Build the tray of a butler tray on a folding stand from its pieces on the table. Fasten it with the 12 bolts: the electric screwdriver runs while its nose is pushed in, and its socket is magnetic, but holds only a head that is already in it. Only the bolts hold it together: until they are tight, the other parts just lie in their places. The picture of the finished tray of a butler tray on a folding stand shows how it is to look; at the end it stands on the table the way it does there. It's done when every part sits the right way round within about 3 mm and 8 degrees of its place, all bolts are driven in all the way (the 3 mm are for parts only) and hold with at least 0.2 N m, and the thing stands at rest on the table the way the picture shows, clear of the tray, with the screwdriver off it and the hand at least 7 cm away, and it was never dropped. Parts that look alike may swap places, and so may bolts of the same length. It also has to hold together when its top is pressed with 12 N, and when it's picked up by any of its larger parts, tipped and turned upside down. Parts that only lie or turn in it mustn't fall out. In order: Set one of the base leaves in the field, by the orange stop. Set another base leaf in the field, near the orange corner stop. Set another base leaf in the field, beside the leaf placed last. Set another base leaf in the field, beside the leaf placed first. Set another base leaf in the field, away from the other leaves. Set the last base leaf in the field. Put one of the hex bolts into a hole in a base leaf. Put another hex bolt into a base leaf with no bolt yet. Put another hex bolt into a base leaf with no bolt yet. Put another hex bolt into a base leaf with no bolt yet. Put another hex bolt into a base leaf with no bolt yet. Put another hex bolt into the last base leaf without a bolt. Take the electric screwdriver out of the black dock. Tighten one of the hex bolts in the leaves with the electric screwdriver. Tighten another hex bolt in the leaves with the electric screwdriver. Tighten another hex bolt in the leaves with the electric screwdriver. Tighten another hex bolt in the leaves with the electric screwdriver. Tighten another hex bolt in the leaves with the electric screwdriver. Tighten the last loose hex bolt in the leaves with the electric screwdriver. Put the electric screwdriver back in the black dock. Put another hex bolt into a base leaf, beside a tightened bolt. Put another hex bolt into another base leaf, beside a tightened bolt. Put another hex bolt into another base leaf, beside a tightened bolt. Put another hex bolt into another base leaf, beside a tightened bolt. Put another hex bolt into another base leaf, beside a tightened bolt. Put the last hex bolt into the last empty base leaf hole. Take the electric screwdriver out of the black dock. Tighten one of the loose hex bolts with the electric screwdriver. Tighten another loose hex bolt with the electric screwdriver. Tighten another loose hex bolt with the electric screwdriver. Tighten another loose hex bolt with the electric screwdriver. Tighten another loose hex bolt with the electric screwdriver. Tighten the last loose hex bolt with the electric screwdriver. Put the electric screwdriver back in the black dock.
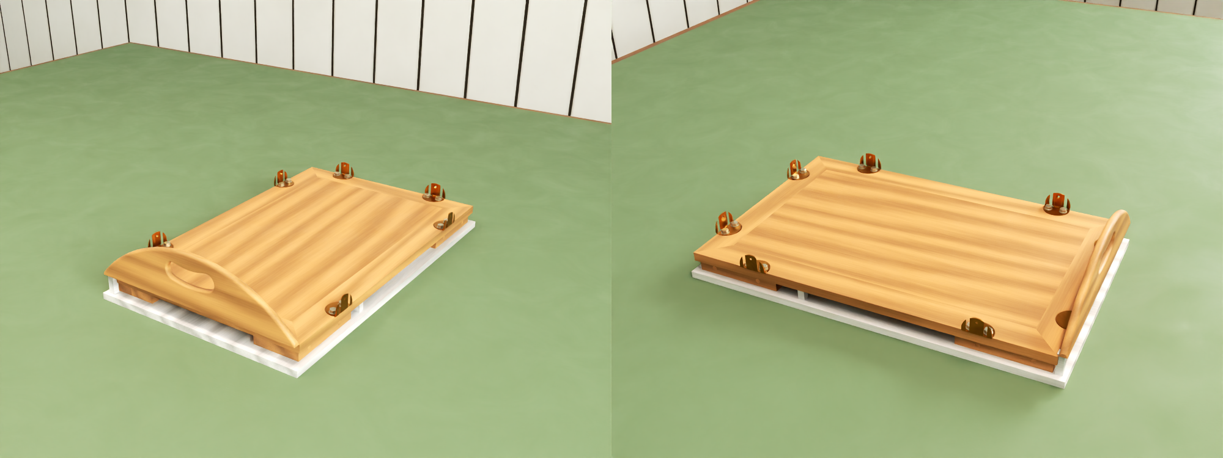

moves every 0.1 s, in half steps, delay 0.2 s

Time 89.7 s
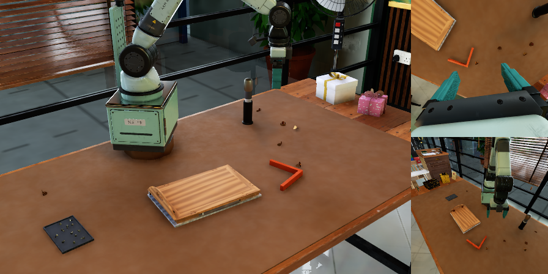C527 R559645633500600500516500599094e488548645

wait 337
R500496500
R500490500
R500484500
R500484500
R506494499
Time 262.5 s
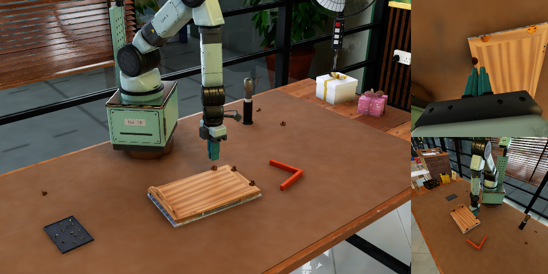C527 R508701602500600500549500413006e498563619

R587508550500506500500
R569508576498508499500
R551508593498508499500
R544508603500508500500
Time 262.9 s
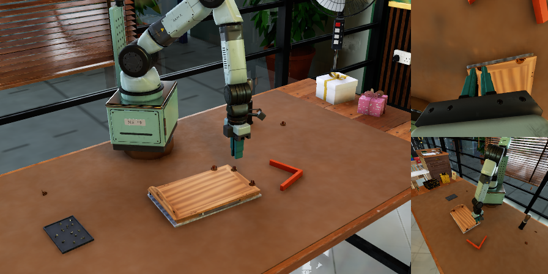C527 R525702609500600500546500411013e508568632

R537510607500510500500
R526510605500510500500
R523510609500510500500
R523508605500512500500
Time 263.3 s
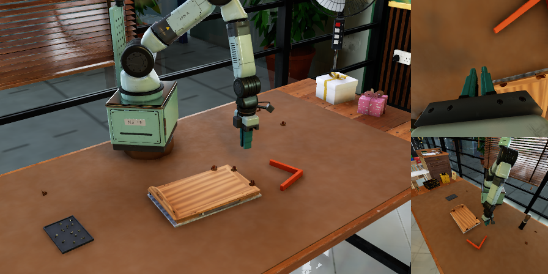C527 R534705634500600500539500408013e513570656

R529506604500512500500
R537508600501510498500
R543508602501510498500
R547506603500510500500
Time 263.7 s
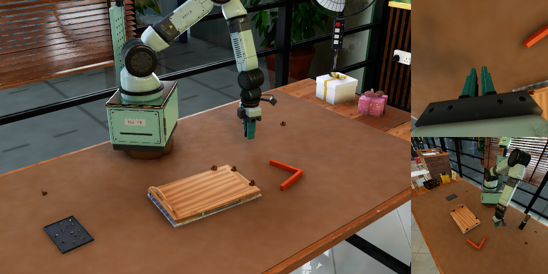C527 R539706653500600500532500405013e512573671

R551504600500510500500
R552504599500508500500
R555504596500508500500
R556504597500508500500
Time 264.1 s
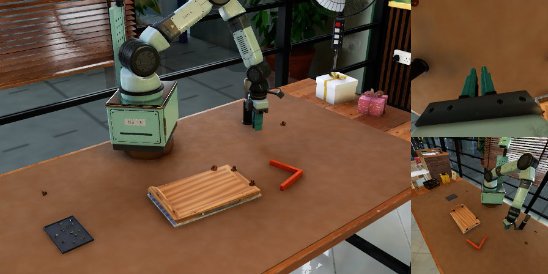C527 R549707674500600500525500403013e509579690

R558504591501506498500
R564506590501504498500
R562506581501504498500
R554506568
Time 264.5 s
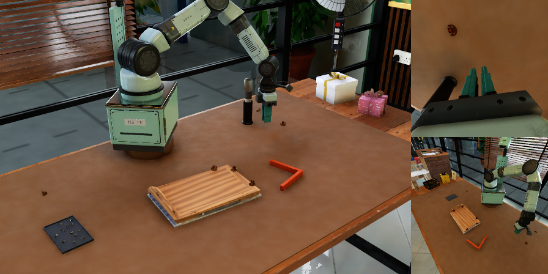C527 R563708696500600500520500402013e506592706

R541512546
R528518523
R519520508
R512514501500500500500
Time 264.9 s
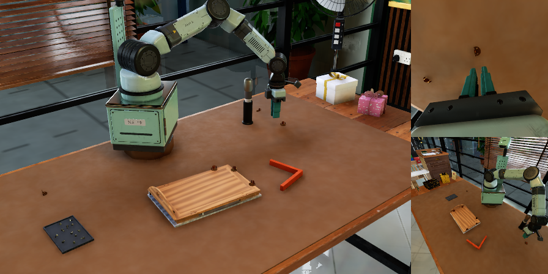C527 R571710706500600500519500402013e507600709

R506508502
hold
hold
hold
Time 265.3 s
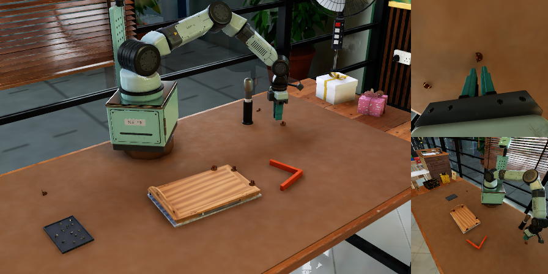C527 R574713707500600500519500402013e509604708

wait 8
R503502500
R508506503500502500500
R514510505
R521516505500504500500
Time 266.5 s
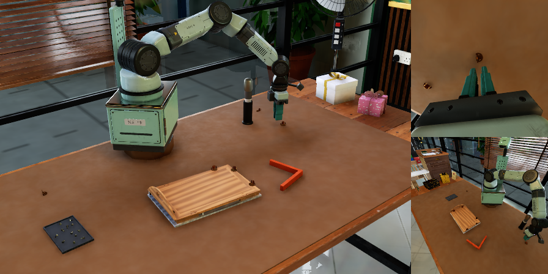C527 R574713707500600500519500402013e509604708

R522522503
R515520503500502500500
R506518502500502500500
R503512500
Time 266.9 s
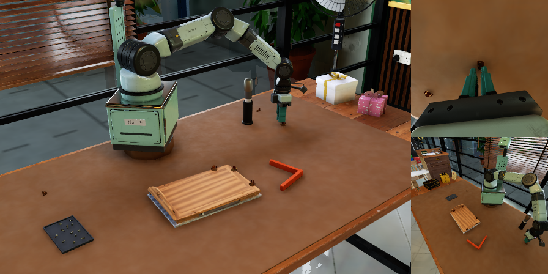C527 R578717708500600500517500401013e511610707

R500510500
R502506501
R502506501
hold
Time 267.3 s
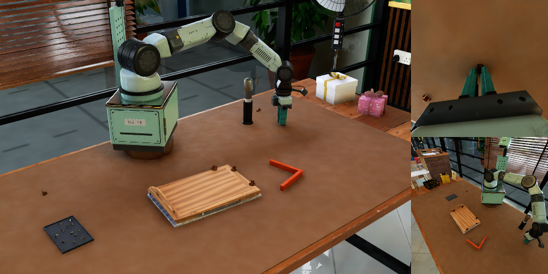C527 R578719708500600500516500401013e512612707

R500502500
R499502502
R499502502500500500487
hold
hold
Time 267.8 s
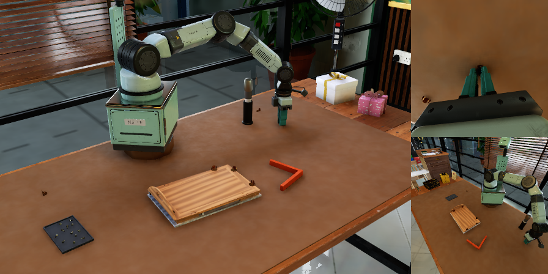C527 R579720708500600500516500401013e512613707

hold
hold
hold
hold
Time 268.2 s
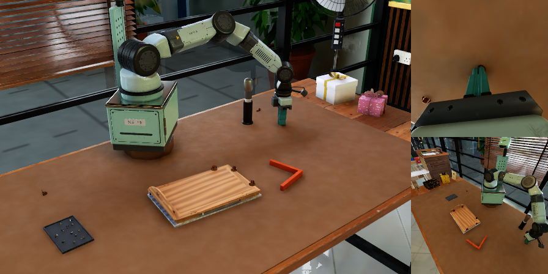C527 R578720708500600500516500401001e512613707

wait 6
R500496500
R500488500
R500482500
R499478492
R491480474500502500500
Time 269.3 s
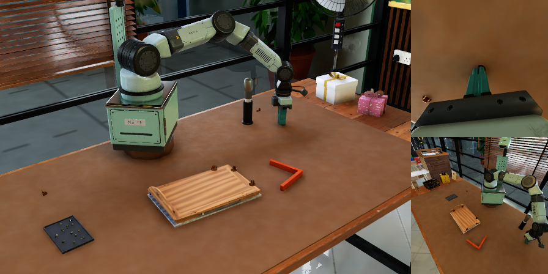C527 R578719708500600500516500401001e512613707

R485484452500508500500
R480488429500516500500
R477490415500524500500
R472492411500530500500
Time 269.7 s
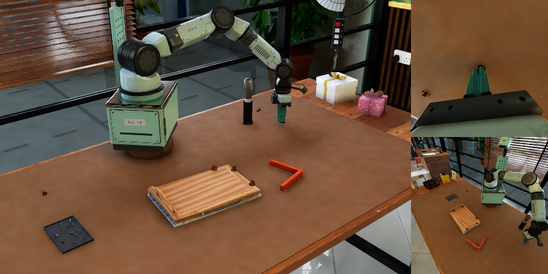C527 R577715703500600500513500401001e512607706

R473494417500534500500
R475494421500538500500
R477496425499540502500
R480496434499538502500
